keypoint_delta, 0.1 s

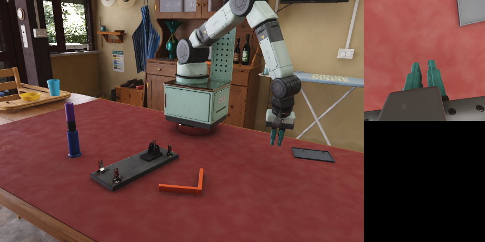R 365 395 928, 5 98 19, 96 0 -27, 14. Camera 1240, 1 33 94, 100 -2 0

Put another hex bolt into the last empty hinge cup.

R551501512496498505498498511
